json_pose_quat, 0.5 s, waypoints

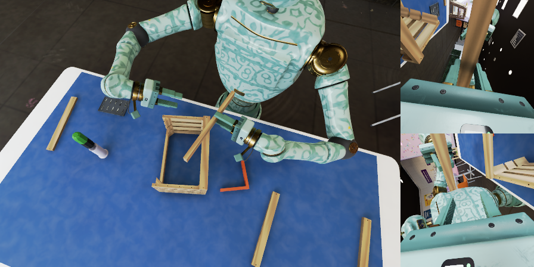R 462 -144 311, -49 80 -36, 19 -31 -93, 55. L 442 21 313, -2 -100 -5, 0 -5 100, 30. Base. Camera 750 132 910, -34 -20 -92, -54 84 2
{"right": {"position": [0.462, -0.144, 0.311], "rotation": [0.544, -0.794, -0.224, 0.153], "gripper": 0.055}, "left": {"position": [0.442, 0.021, 0.313], "rotation": [0.690, 0.724, -0.005, -0.006], "gripper": 0.030}, "base": [0.000, 0.000, 0.000]}

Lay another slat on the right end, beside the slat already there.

{"right": {"position": [0.469, -0.108, 0.316], "rotation": [0.645, -0.755, -0.090, 0.075]}, "left": {"position": [0.442, 0.008, 0.321], "rotation": [0.706, 0.708, -0.002, -0.003], "gripper": 0.020}}
